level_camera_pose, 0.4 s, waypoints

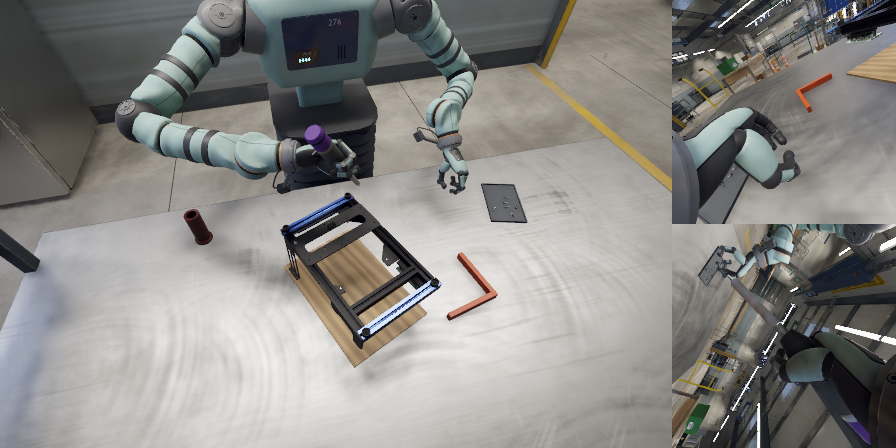R 23 436 482, 74 15 -65, 67 -29 69, 0, tips 31 55 86, 16 28 62, 5 27 61. L 278 670 658, -18 94 -30, -57 15 81, 5, tips 15 -27 90, 15 -52 92, 5 -37 62. Base. Camera 744, -3 77 64, 100 4 0
R506609370574515435567471569000t500500500i500500500m500500500 L569667415482594470443515581005t500500500i500500500m500500500 B500500500

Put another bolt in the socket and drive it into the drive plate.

R518610369579517441560500580000t497506497i502509481m500513486 L591673418483594470443515581005i500501500 B500499500
